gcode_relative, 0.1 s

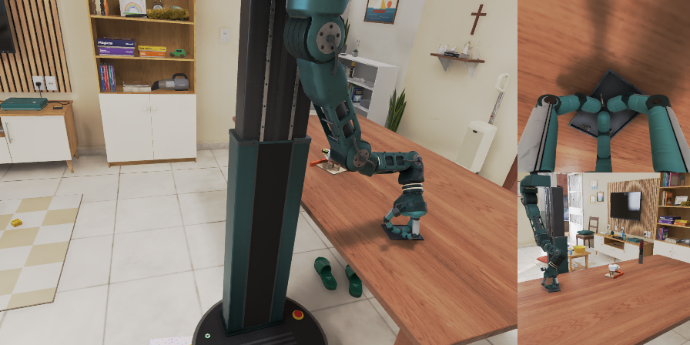R 98 417 0, 1 0 -100, -98 18 -1, 12, tips 0 -14 135, 13 7 136, -13 7 136. Base. Camera 772 -365 627, -84 32 -44, 32 94 8

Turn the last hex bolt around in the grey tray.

G91 G1 X0.0 Y0.0 Z0.0 A0.0 B0.0 C0.0 S8.1
M100 (thumb) 0.0 2.4 -1.0
M100 (index) -3.2 -1.1 -1.0
M100 (middle) 2.2 -1.1 -1.1
